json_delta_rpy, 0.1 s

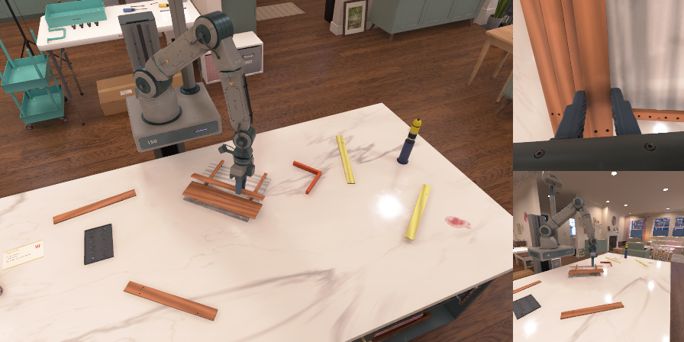R 444 203 73, 14 -16 -98, -70 68 -21, 26. Base. Camera 1300 -46 1047, -67 25 -70, 36 93 -1

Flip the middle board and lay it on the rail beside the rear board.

{"arm": {"position": {"x": -0.5, "y": 0.8, "z": -3.3}, "rotation": {"roll": -0.2, "pitch": -0.3, "yaw": 0.1}, "grip": 0.20}}
